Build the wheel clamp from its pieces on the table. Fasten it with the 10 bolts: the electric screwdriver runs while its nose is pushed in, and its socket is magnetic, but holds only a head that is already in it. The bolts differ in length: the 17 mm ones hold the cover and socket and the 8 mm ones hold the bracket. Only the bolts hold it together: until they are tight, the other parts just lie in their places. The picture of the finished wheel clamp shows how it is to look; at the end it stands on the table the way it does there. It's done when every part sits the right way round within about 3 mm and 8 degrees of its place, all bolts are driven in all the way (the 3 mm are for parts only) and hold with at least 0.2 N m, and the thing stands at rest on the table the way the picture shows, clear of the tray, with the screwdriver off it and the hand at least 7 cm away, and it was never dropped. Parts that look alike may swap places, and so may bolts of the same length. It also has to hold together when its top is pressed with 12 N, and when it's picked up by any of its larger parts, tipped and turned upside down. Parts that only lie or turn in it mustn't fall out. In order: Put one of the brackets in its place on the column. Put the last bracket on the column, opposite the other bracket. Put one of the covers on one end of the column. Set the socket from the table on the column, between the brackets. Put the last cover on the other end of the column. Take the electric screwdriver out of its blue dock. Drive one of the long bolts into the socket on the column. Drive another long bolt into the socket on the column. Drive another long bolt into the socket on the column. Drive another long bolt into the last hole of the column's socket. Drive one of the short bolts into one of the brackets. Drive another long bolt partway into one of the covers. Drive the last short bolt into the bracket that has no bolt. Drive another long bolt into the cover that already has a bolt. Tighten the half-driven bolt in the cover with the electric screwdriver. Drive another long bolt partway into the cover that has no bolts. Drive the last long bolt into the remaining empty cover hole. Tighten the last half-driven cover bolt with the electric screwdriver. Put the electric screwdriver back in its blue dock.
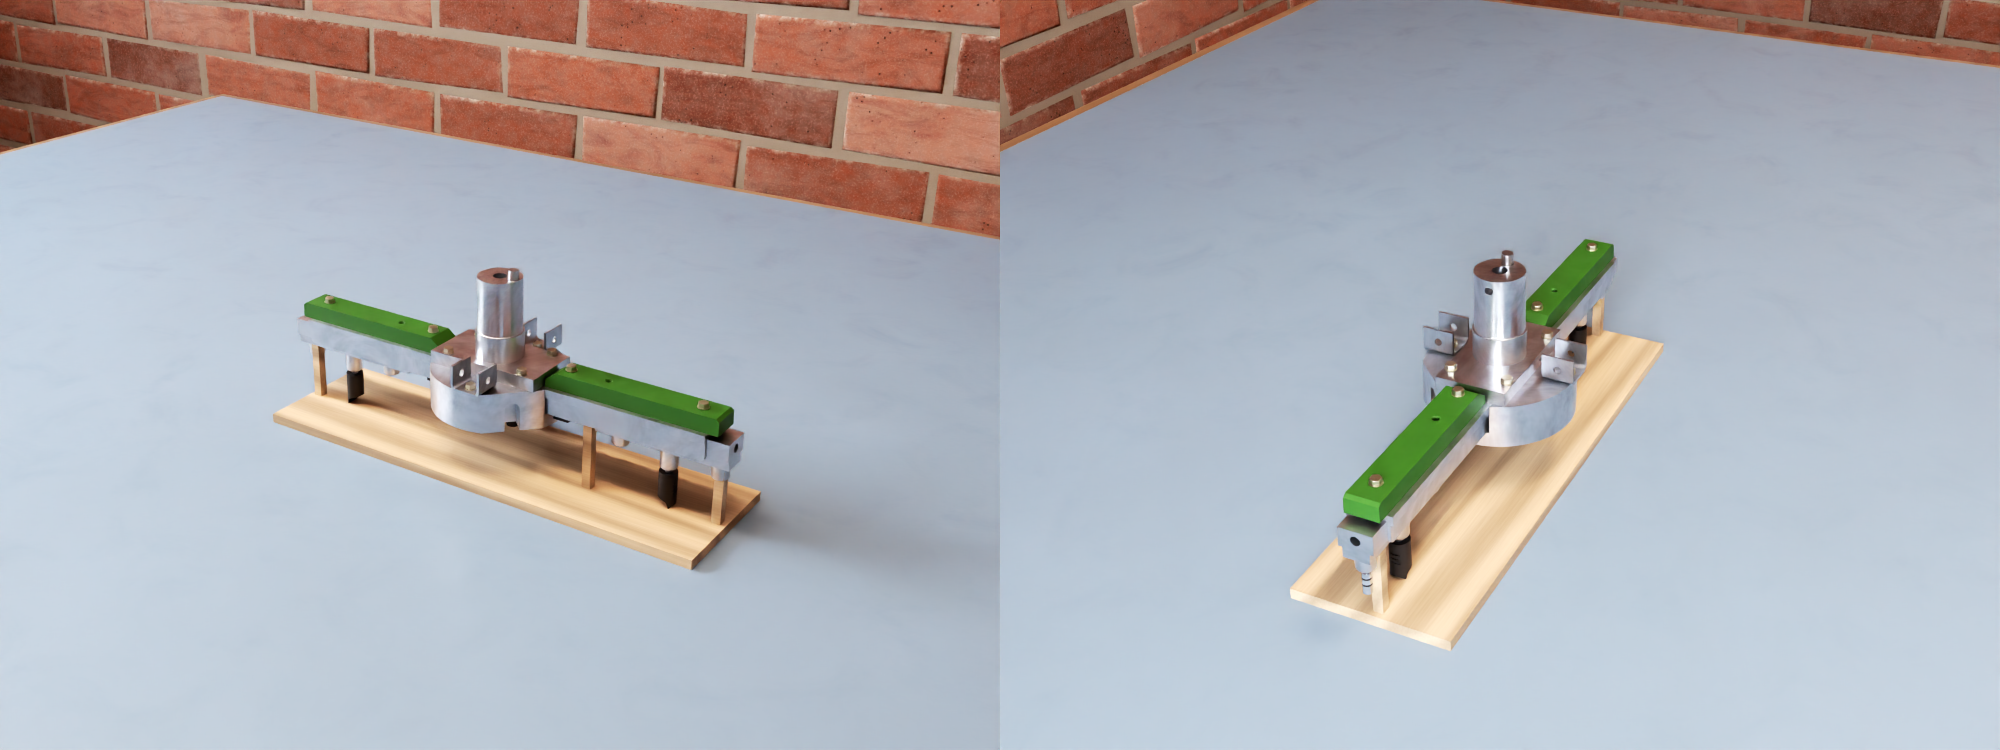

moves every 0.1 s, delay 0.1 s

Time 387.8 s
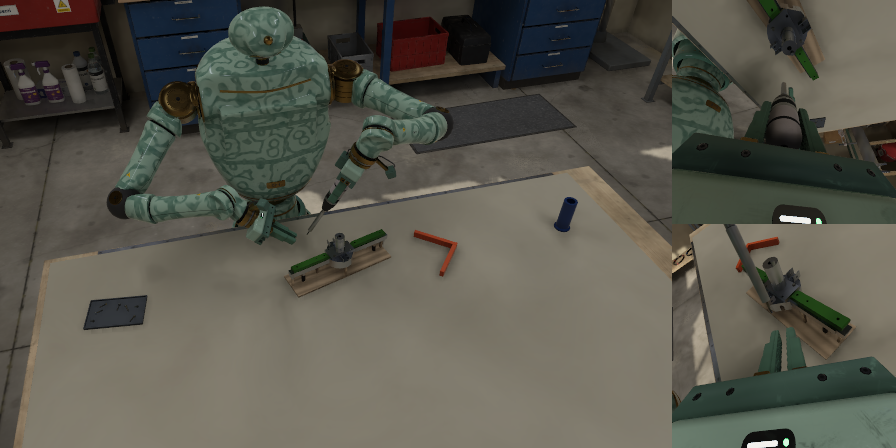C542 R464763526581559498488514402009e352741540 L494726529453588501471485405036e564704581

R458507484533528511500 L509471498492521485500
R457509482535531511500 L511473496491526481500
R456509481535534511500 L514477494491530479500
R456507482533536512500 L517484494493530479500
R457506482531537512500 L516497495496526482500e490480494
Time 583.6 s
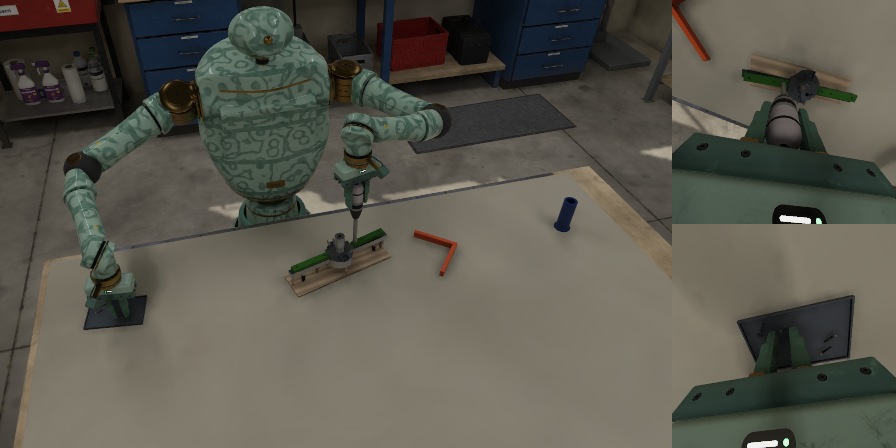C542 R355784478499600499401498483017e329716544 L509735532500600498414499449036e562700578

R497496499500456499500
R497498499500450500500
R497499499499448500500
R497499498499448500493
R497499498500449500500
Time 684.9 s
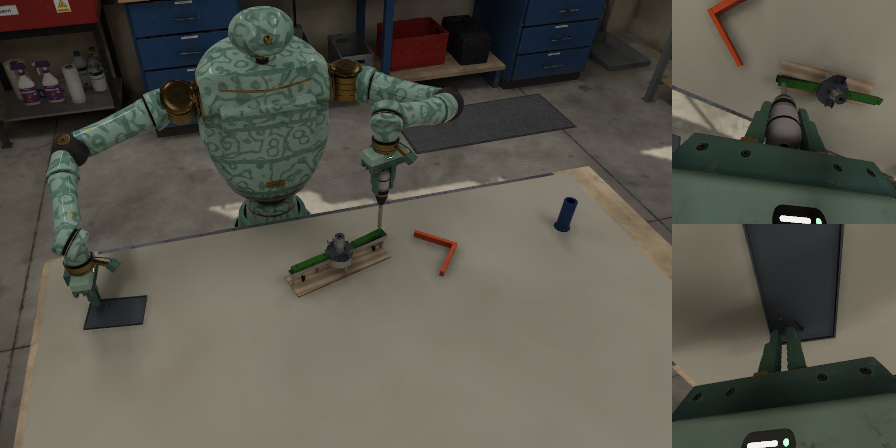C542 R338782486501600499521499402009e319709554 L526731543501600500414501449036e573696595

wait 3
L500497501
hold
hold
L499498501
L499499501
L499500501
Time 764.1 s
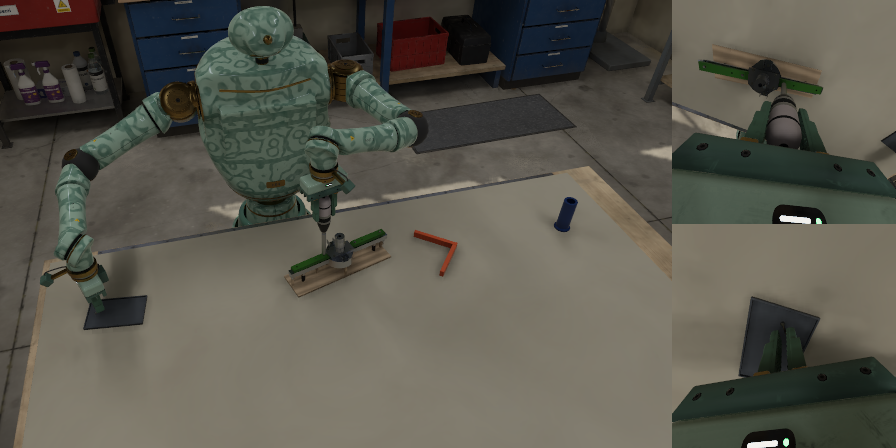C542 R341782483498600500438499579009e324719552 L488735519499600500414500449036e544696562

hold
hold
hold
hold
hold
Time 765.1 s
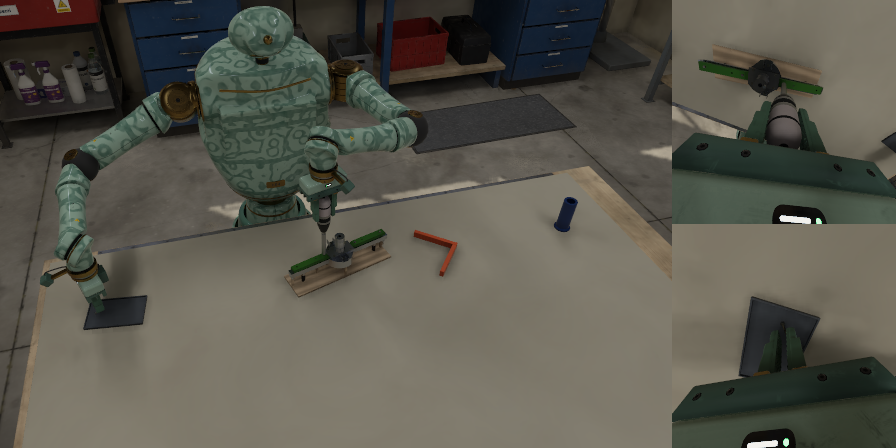C542 R341782483498600500438499579009e324719552 L488735519500600500414500449036e544695562

hold
hold
hold
hold
hold
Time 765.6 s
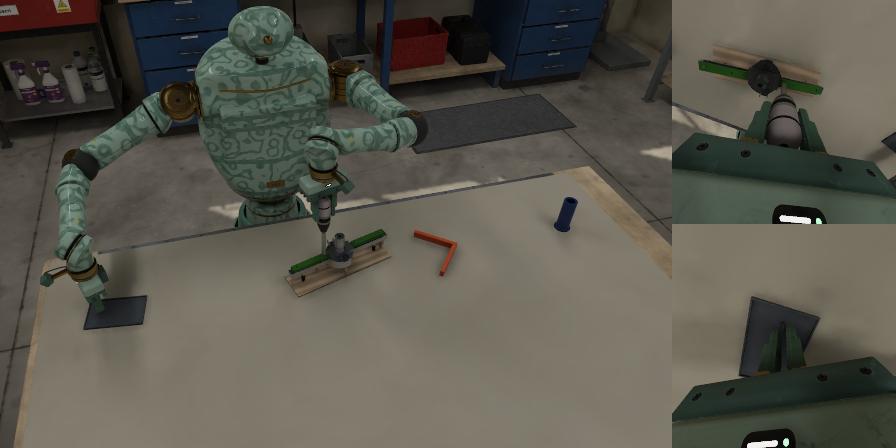C542 R341782483498600500438499579009e324719552 L488735519500600500414500449036e544695562

hold
hold
hold
R500501501
R501503501
R501505501
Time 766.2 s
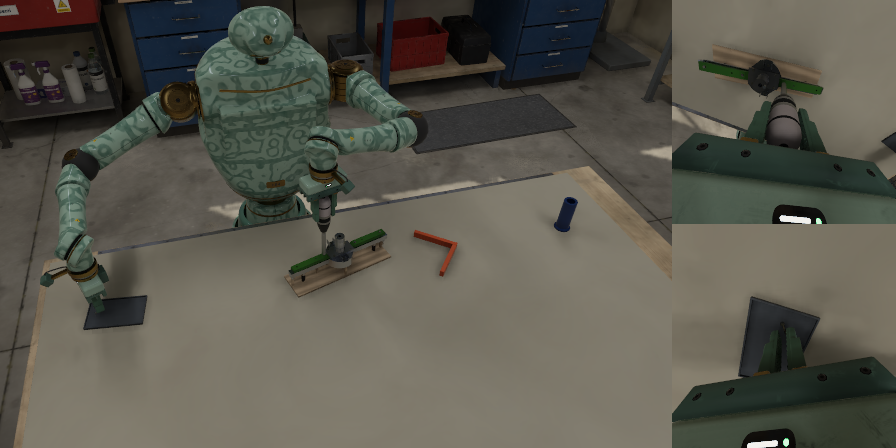C542 R341783483498600500438499579009e324719552 L488735519500600500414500449036e544696562

R500505501
R500505500
R500504500
R500503501
R499502501
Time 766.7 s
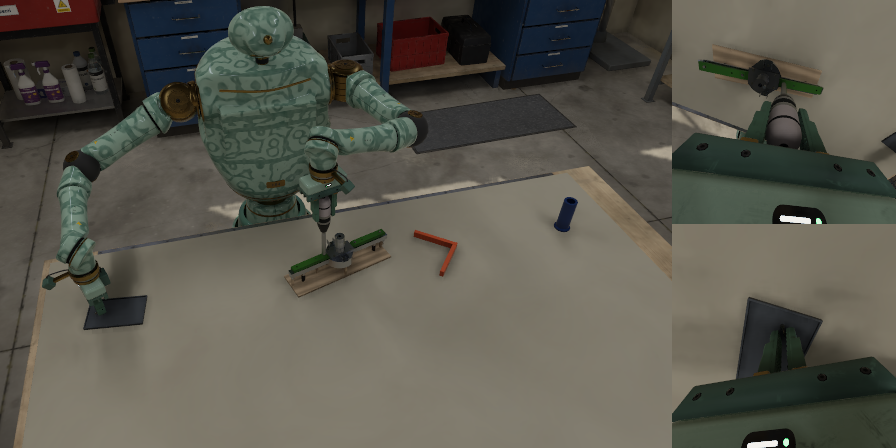C542 R341785483498600500438499578009e324721552 L488735519500600500414500449036e544696562

R500502500
hold
R500502500
R500500500 L500499500
hold
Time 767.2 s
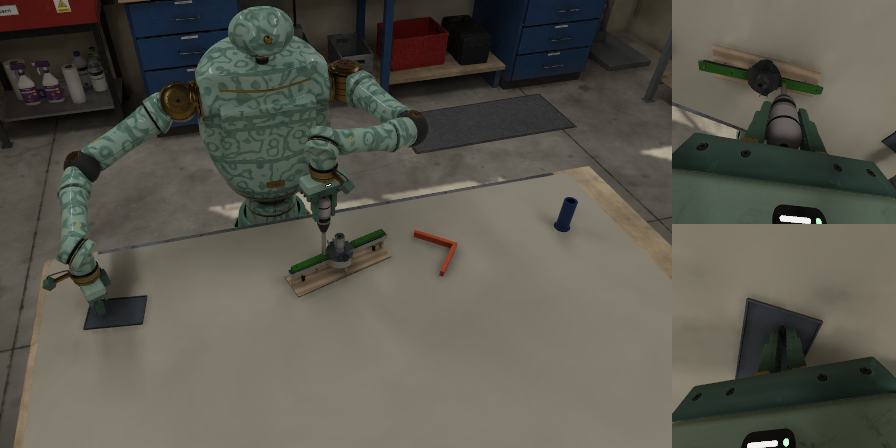C542 R341786483498600500438499579009e324721552 L488735519500600500414500449036e544696562

hold
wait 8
R500500500500500500491
hold
hold
hold
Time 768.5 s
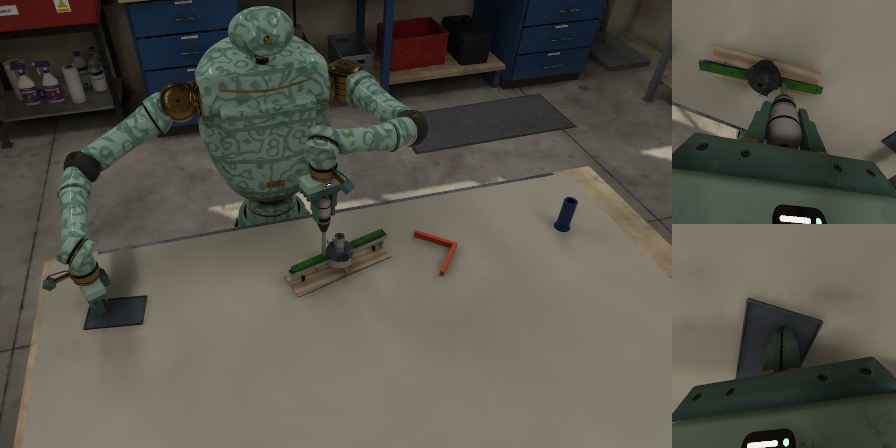C542 R341786483498600500438499579001e324721552 L488734519500600500414500449036e544695562

R500499501
R500493501
R500483500
R500479500
R500480501
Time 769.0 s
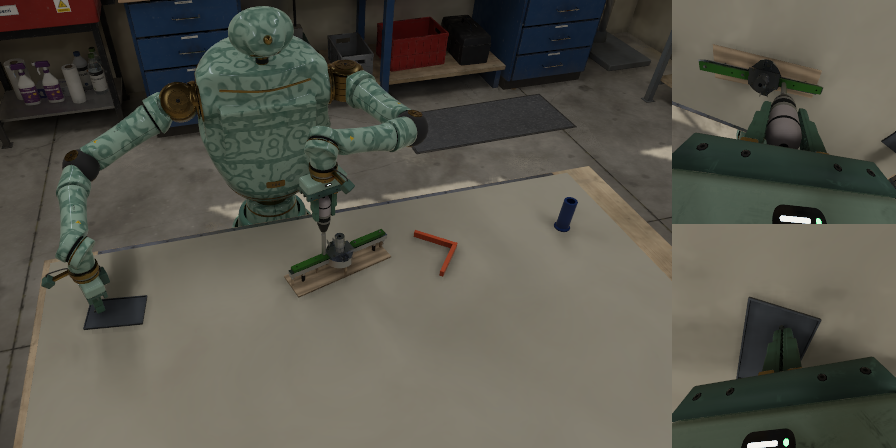C542 R341784483498600500438499579002e324719552 L488734519500600500414500449036e544695562

R500487501
hold
hold
hold
hold
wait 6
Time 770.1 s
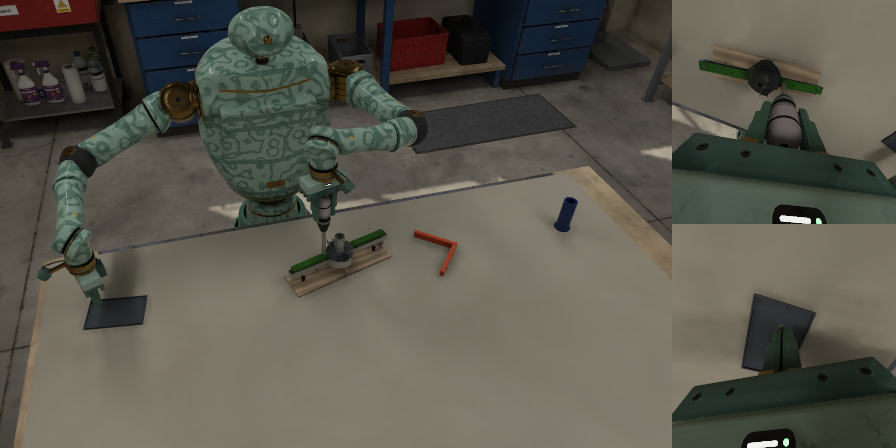C542 R341777483498600500438499579002e323717552 L488734519500600500414500449036e544695562

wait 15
R503499501500499499500 L500499500500499500500
R512498504500494497500 L500497500500495500500
R524497508500488495500 L500492500500493500500
R538496514499480492500 L500481501
R550496518498474490500 L500475502499500501500
R554495519497472489500 L502481504499505504500
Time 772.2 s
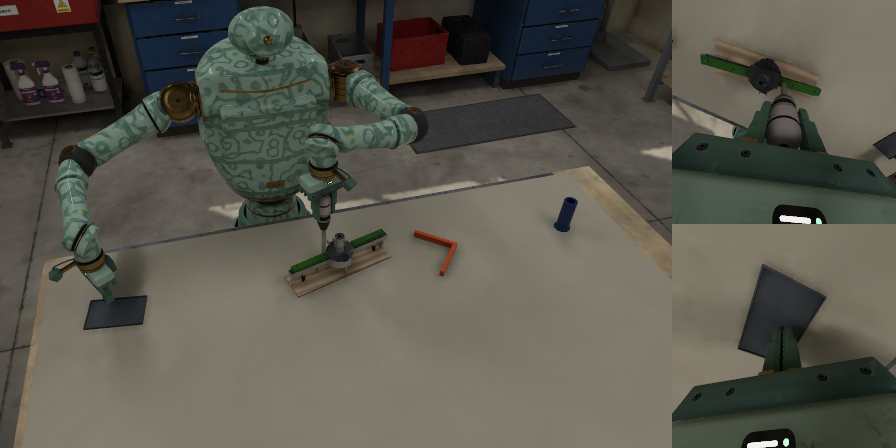C542 R348777485503600500429502570002e322717553 L488733518500600501418500443036e544692562

R556494519496471488500 L506489506499511509500
R558494519494471487500 L510493512498519516500
R557495519493471487500 L512493516495525521500
R553496519493472488500 L514494519492528523500
R550496518492474489500 L514496518492527522500
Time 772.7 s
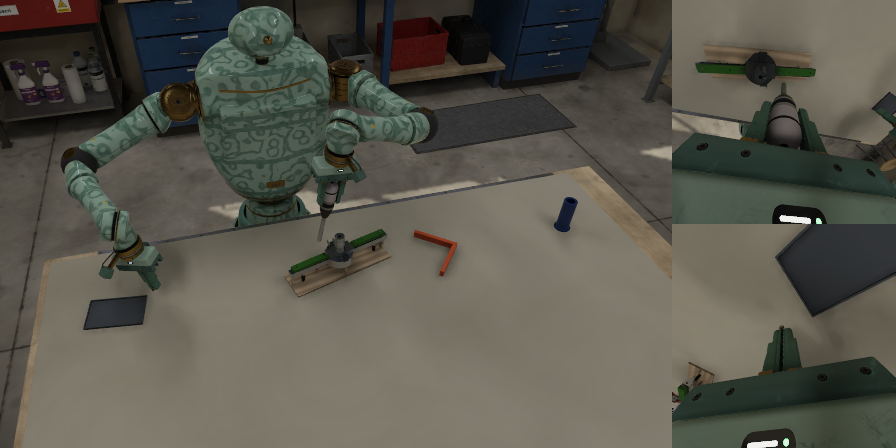C542 R379775495525597499405525520002e323720554 L491725523478598499408479466036e553698569

R552496518490474488500 L510498514493520517500
R553495518489473488500 L505499508495512510500
R553493520487473488500 L502499504
R555492521486474488500 L501499502500502501500
R556491520485475487500 L500499501
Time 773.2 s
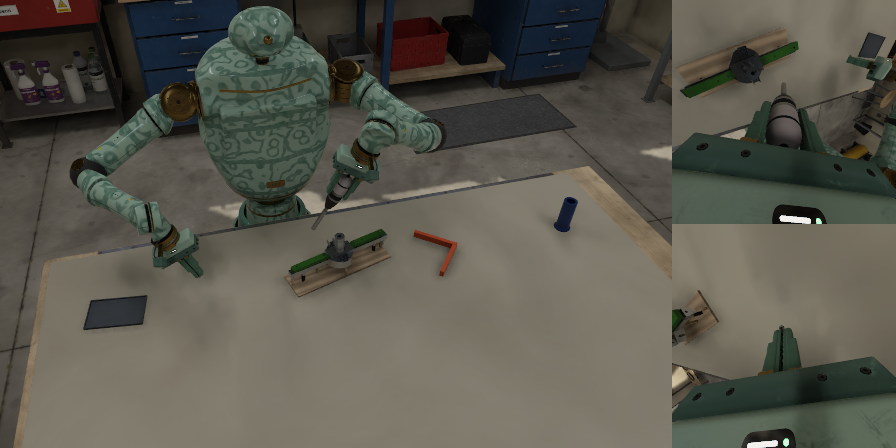C542 R406773504545590499415542468002e327727552 L496724529454589499411454499036e560711579

R556491517484475487500e521523493
R554493518483476488500
R555495520482477488500
R554494521481478488500 L500498501
R554494522480478488500
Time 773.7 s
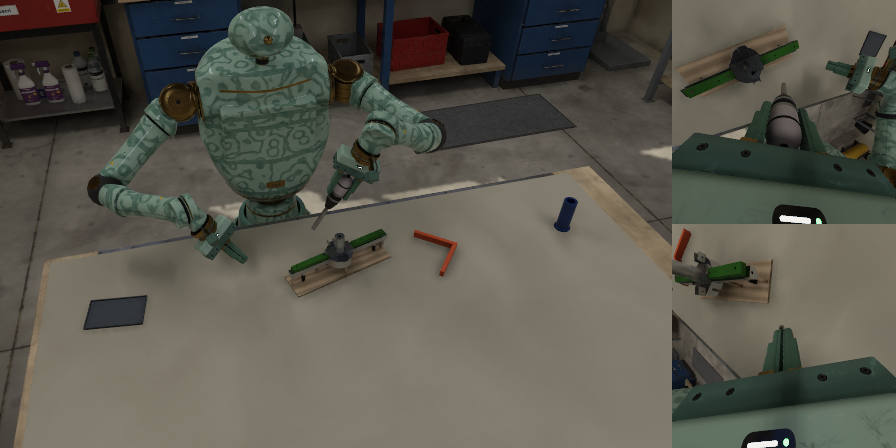C542 R436769514563577499449540424002e338738548 L496724529454589500411454499036e560711578

R552495522479479488500
R551495522478480488500
R550493521479482488500
R545493518481485490500
R533495513486490492500
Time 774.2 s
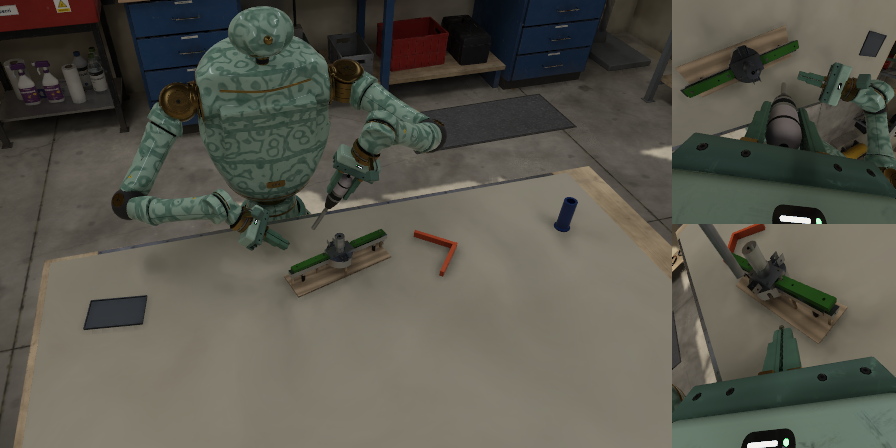C542 R461766524577564499485516402002e353747545 L496724529454589500411454499036e560711578

R521497507491494495500
R509499503496497498500
hold
hold
hold
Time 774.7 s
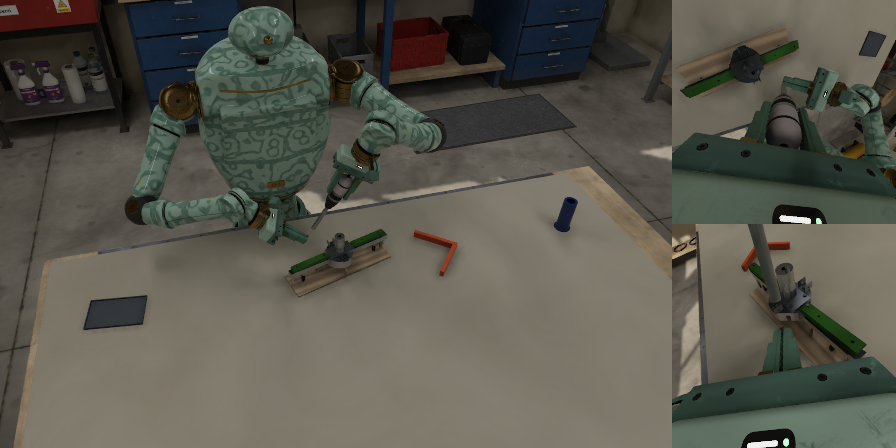C542 R474765529583556500500499400002e360750544 L496724529454589500411454499036e560711578

hold
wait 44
L498502501e497507500
L495508501
L491513502
L490516504
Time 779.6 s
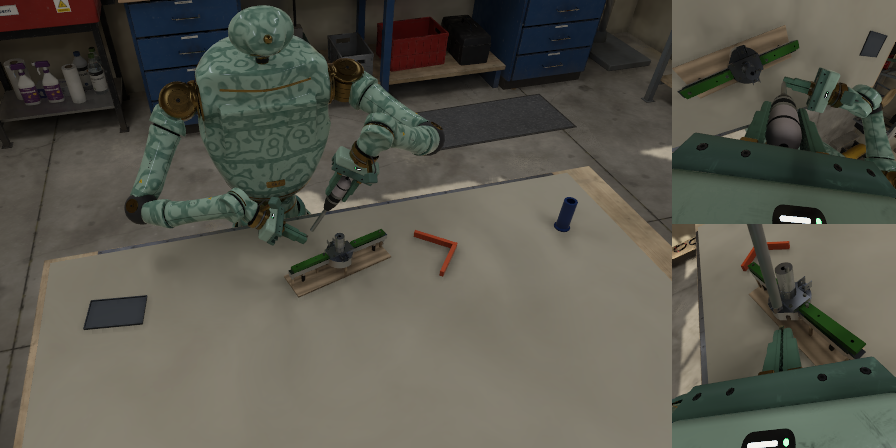C542 R474765528583556500500499400002e360750545 L494727529454589500411454499036e559714578

L492512503
L496506501
L498503501
R499499500 L498502501
R500498500 L498501501501497501500
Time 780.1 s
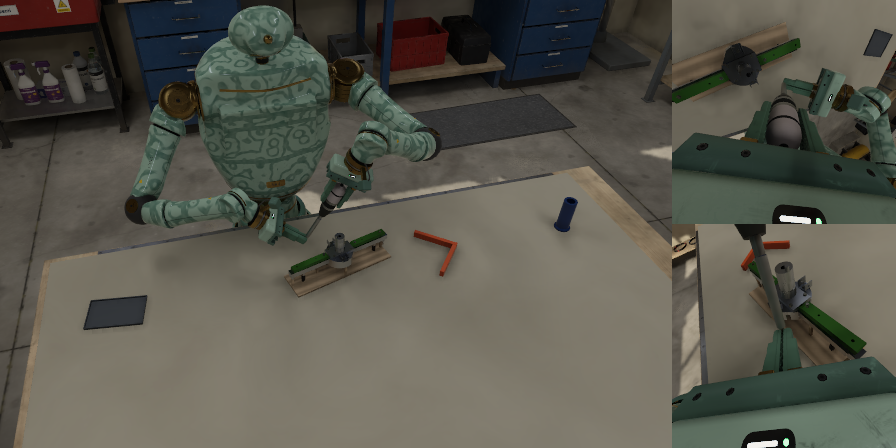C542 R474765529583556500500499400002e360750545 L491732529454589500411454499036e558718578

L498499501503494500500
L498499502505492500500
L499499503505492501500
L500500502505492501500
L501501501505492501500
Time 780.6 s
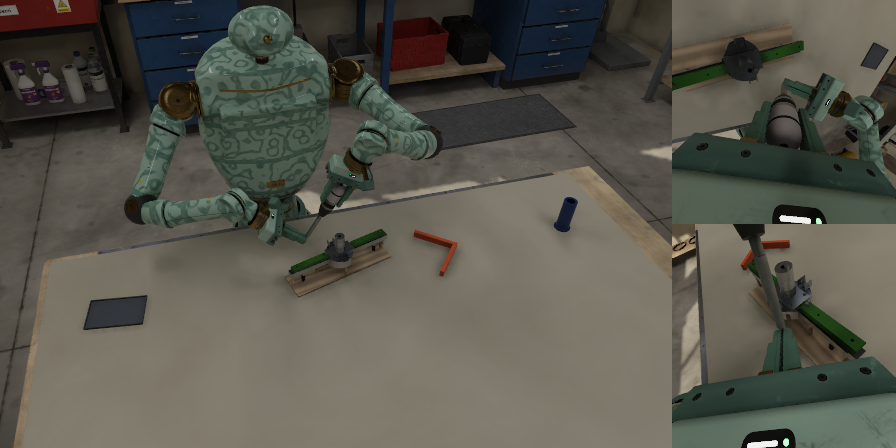C542 R474765528583556500500499400002e360750544 L491732530454589499412454486036e558717579

L500501500505492501500
L500500500505492500500
L499499499505492500500
L498499500505491500500
L498500501508485500500
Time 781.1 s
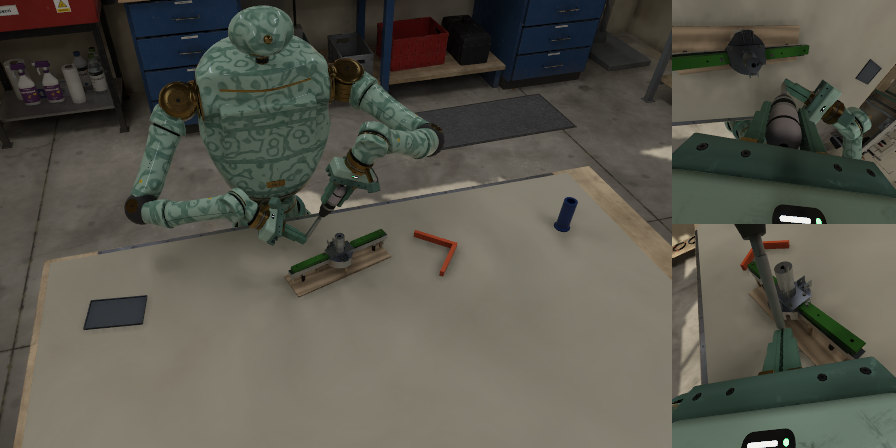C542 R474765528583556499500499400002e360750544 L492732529453589500416456469036e559715579

L498500502513476500500
L499500502516470500500
L499500502517468500500
L499500501517468501500
L499499500517469501500
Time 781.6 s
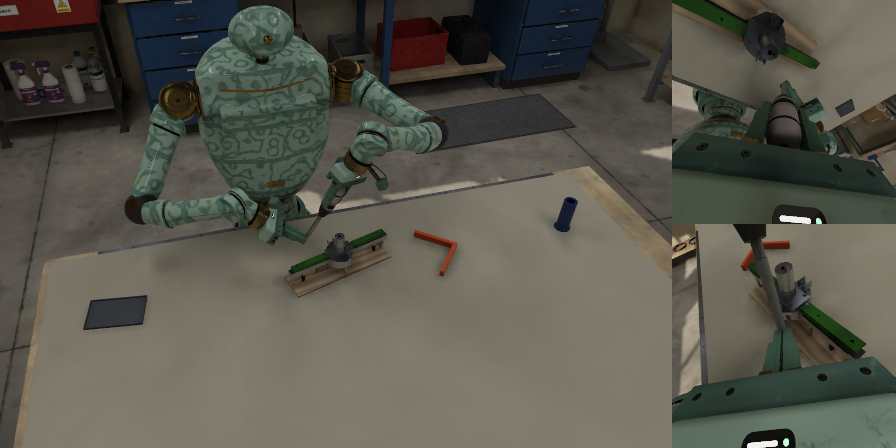C542 R474765528583556500500499400001e360750544 L491732529454589500438468429036e562710580

L499499501517469500500
L499499501516469500500
hold
R500499501 L499499501499502500500
L499499501495509500500
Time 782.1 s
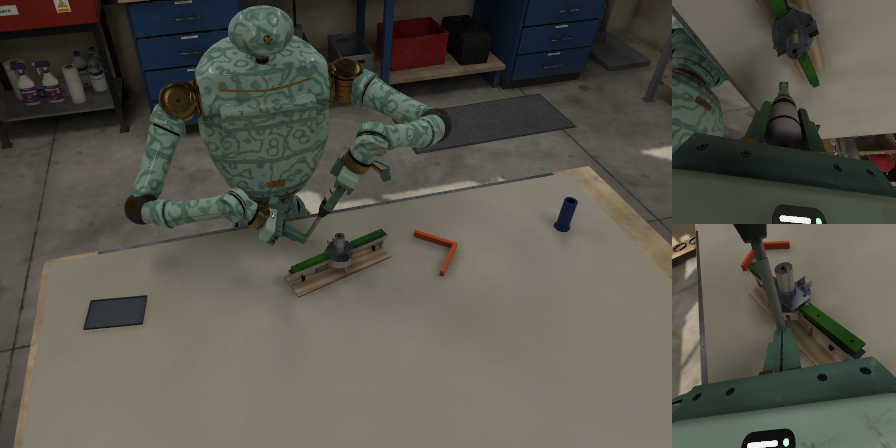C542 R474765528583556500500499400001e360750544 L491732530454589500481490402036e563705581

hold
hold
hold
hold
hold
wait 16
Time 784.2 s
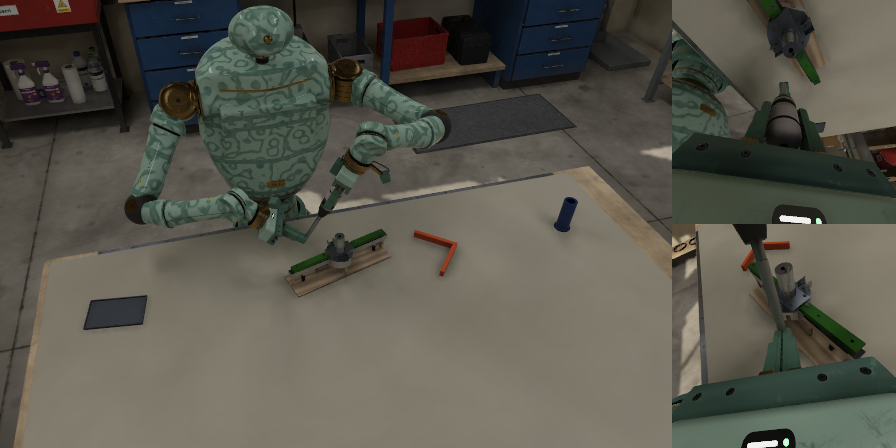C542 R474764528583556500500499400000e360750545 L491732530454589500474487404036e563706581

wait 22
R500500500500500500514
R500500501500500500509
hold
hold
hold
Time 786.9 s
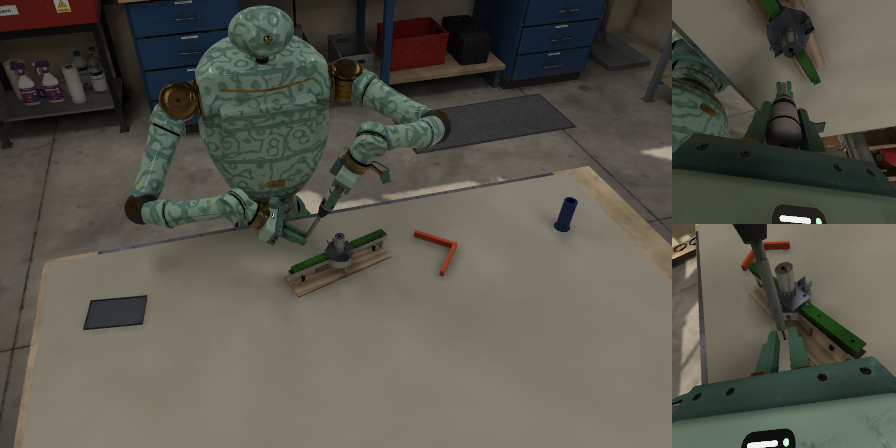C542 R474765528583556500500499400015e360750545 L491732530454589500474487404036e563706581

hold
hold
R497497500 L501496500500501500500
R492493500 L501492499499502499500
R486486499 L494488492496508495500
R482478498 L484488484493515490500
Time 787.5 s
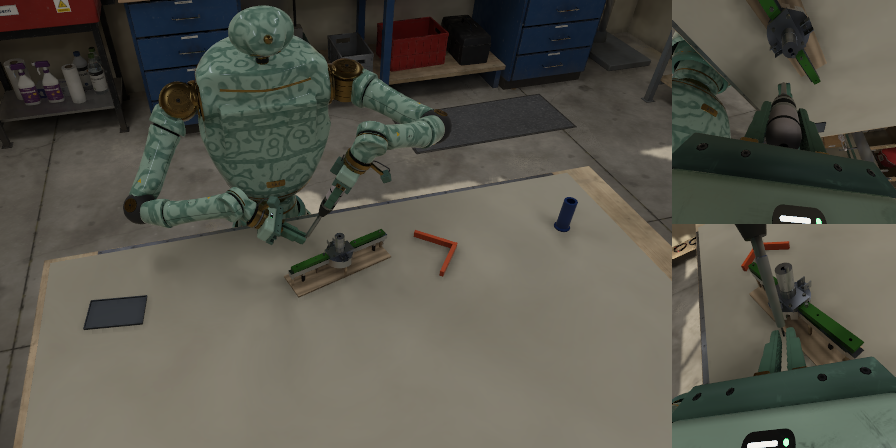C542 R472763528583556499500499400009e359749544 L492731529454589500473486405036e563705580

R480472497 L472489475492523484500
R482468496 L464490469491529480500
R484467496 L461490467491532479500
R486469496 L464491469493531480500
R489476498 L473497476495524485500
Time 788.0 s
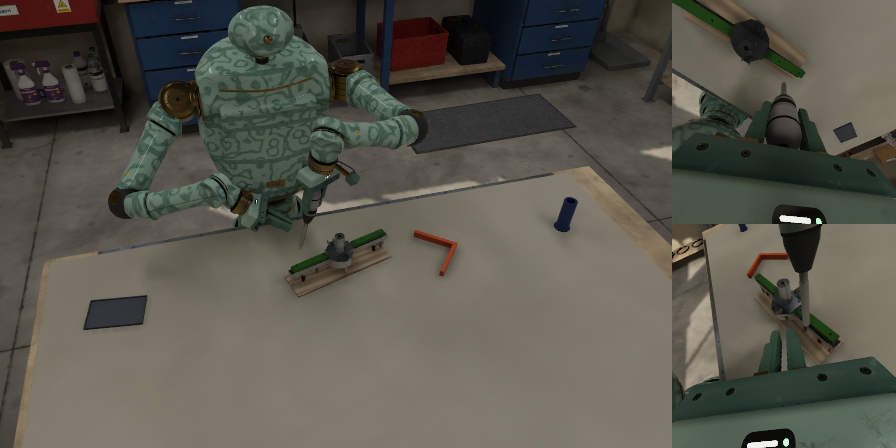C542 R463749526583556499500499400009e351741541 L478726516483598502432490428036e540693560

R492483498 L482505483497517490500e463501485
R497490499 L491510491499509494500
L497510497
L500505500
hold
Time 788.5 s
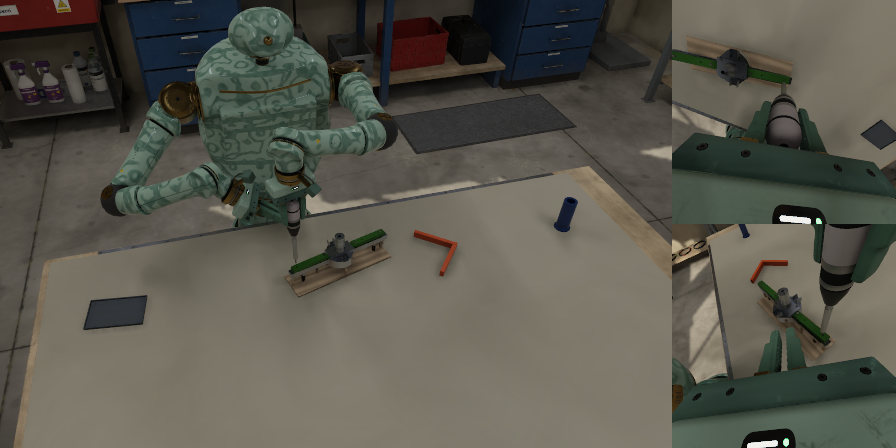C542 R460741525583556500500499400009e349737539 L469728508501600501414501449036e523692552

hold
hold
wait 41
L500499500
L502501498
L502502497
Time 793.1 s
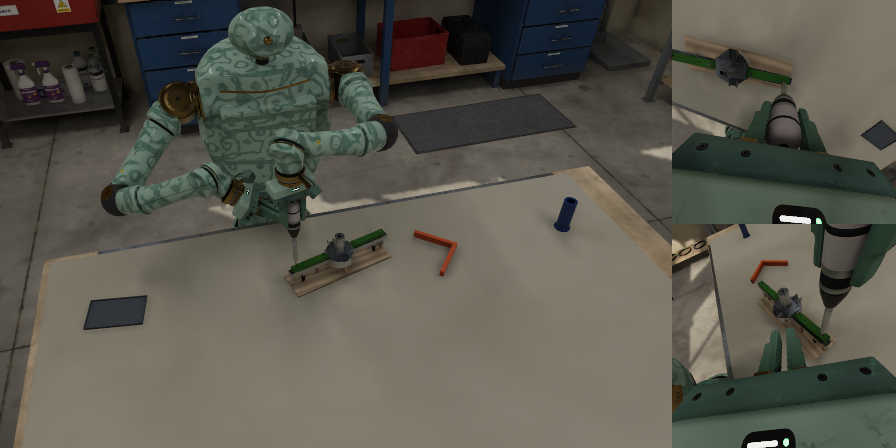C542 R460742525583556500500499400009e349738539 L469730508500600501414501449036e523693552

L502501499
L500501501
L500501501
L500502501
L500504500
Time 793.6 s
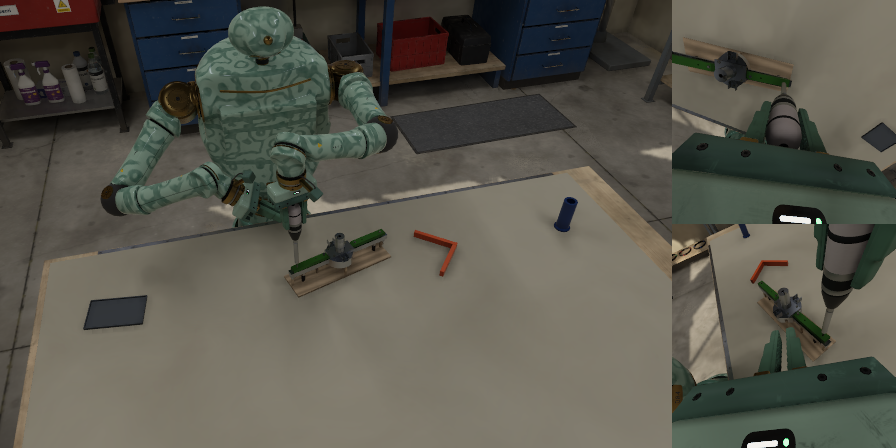C542 R460741525583556500500499400009e349738539 L470731507501600501414501449036e523694552

L500504501
hold
L499499501
L500499501
L500500501
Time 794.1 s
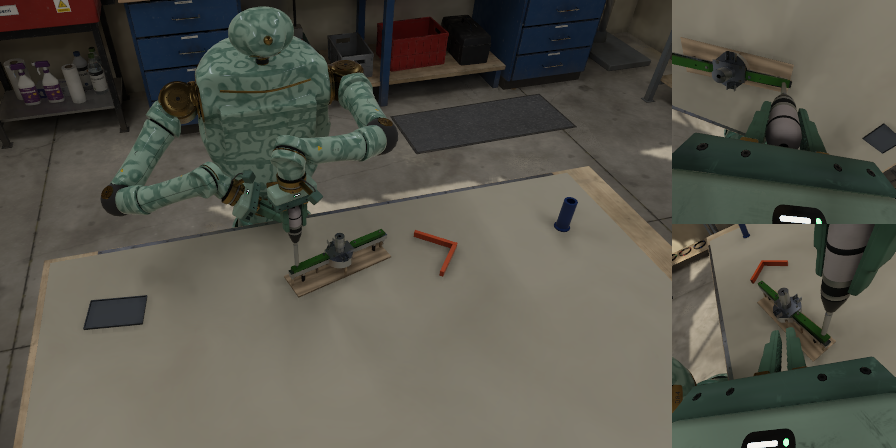C542 R460741525583556500500499400009e349738539 L470733507500600501414501449036e524695552

L500501501
hold
L500498501
hold
hold
hold
